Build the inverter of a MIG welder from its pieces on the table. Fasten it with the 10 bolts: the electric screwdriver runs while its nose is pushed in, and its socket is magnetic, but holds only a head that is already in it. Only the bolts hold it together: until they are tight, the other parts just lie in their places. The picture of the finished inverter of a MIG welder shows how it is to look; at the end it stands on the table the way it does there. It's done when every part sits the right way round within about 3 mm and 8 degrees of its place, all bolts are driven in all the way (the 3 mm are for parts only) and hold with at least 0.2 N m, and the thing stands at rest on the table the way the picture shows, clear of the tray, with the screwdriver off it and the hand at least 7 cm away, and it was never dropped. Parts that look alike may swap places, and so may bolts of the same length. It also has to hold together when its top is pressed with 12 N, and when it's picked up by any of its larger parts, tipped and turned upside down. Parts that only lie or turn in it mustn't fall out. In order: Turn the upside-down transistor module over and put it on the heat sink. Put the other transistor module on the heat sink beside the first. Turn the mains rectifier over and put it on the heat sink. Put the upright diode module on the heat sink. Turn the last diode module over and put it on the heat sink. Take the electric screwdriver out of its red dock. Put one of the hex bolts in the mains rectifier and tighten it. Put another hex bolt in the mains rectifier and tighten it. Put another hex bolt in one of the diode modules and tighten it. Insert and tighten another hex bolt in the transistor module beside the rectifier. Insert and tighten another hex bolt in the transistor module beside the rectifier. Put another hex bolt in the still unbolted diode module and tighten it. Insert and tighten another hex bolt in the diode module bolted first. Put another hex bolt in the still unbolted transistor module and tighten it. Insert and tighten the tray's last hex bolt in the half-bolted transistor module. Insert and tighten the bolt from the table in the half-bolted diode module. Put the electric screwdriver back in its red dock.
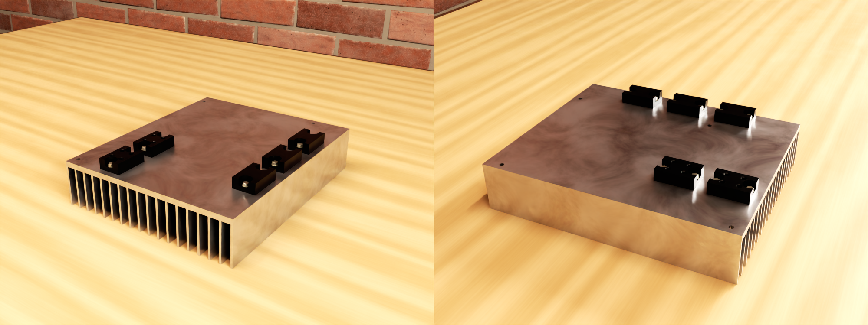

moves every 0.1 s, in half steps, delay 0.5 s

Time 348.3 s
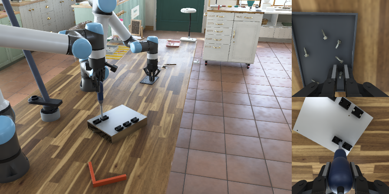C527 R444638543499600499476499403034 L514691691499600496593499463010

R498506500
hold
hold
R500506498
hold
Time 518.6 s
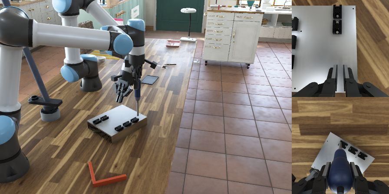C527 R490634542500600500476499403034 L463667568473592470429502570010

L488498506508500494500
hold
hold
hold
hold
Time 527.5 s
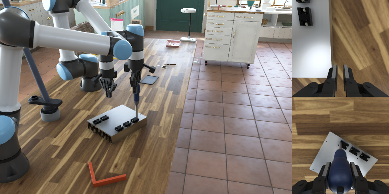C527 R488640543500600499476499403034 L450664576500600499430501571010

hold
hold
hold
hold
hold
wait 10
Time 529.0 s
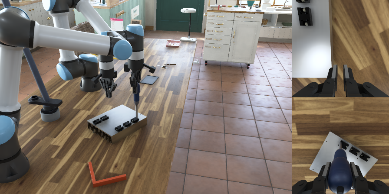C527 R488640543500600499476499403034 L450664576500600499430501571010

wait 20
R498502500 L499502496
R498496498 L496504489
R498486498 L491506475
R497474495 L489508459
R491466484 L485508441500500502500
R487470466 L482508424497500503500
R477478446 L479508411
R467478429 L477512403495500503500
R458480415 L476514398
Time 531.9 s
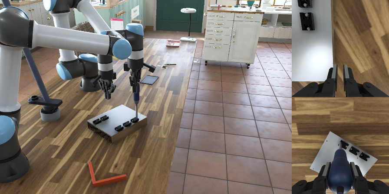C527 R488638543500600499476499403034 L448665572500600499430501571010

R454484405 L480514399495500503500
R452488403 L481512401495500503500
R452490405 L482512408495500503500
R453490407 L484512418
R453490407 L488512436496500501500
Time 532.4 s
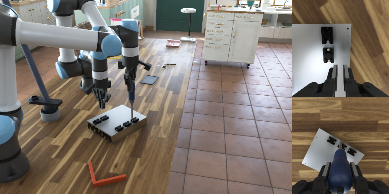C527 R482631529500600500476500403034 L443668549497600498430500571010

R457488410 L492510455496500501500
R462486415 L496510474
R469488429 L498508491498500502500
R474492441
R481496457
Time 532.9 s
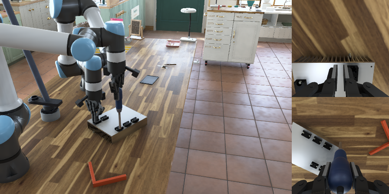C527 R468629503500600500476500403034 L438671525496600496430500571010

R490496473
R495496487
hold
hold
hold
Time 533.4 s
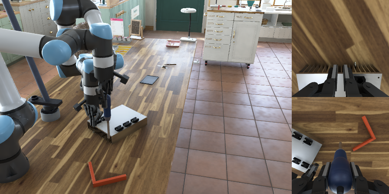C527 R459626483500600500476500403034 L437673520495600494430500571010

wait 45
L500504500
L502508500
L504516501
L505524503
L507530506
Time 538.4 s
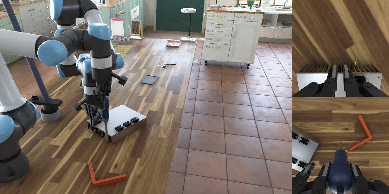C527 R458626481499600499476499403034 L437673520495600494430500571010

L509532506
L507526504
L503518503
L503510503
hold
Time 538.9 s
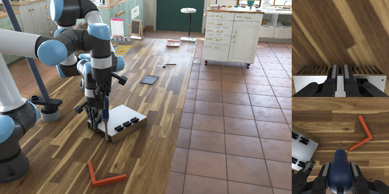C527 R458626481499600499476499403034 L438677521495600494430500571010

L502502502
L503502503
hold
L503500503
L503500503
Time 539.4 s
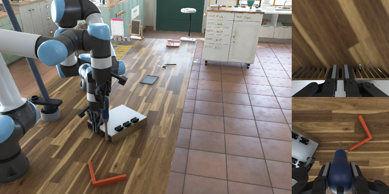C527 R458626481499600499476499403034 L439683522495600494430500571010

L505500503
L507500506
L506500508
L508500508
L510500510
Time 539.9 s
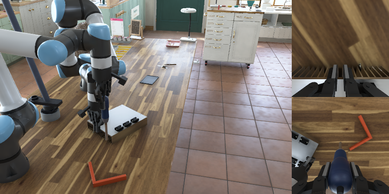C527 R458626481499600499476499403034 L440683522495600494430500571010

L512500511
L514500511
L514500511
L514500511
L514500511
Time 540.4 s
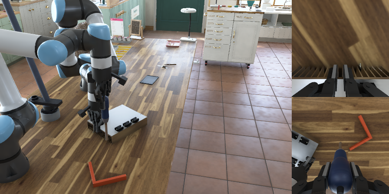C527 R458626481499600499476499403034 L440683522494600493430501571010

L514500511
L512502511
L514502511
L514502511
L514502511
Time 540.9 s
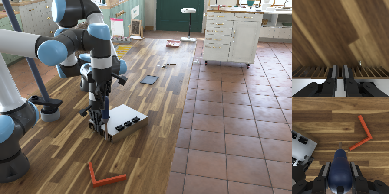C527 R458626481499600499476499403034 L441683523494600493430500571010

L514502511
L514502511
L513502513
L513502513
L513502513502498498500
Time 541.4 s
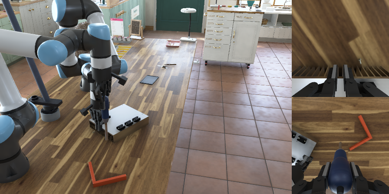C527 R458626481499600499476499403034 L442682524493600493430500571010

L513502513
L513502513
L514502511
L514504511
L512504511
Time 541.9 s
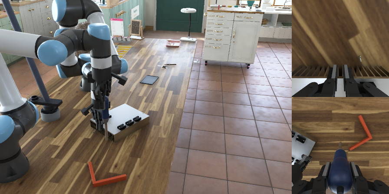C527 R458626481499600499476499403034 L443682525494600493430501571010

hold
hold
hold
hold
hold
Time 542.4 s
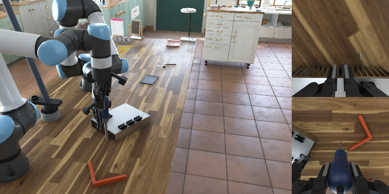C527 R458626481499600499476499403034 L444682526494600493430501571010

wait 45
L503504503
L498504498
L488502491502496498500
L476496488502490498500
L471490500507480495500
L471486518510470494500
L473484527510466494500
L475482527508468494500
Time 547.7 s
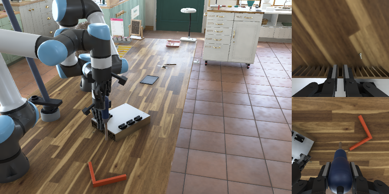C527 R458626481499600499476499403034 L444683526495600494430500571010

L479486520507476495500
L485490513505484497500
L492496506502492498500
hold
hold
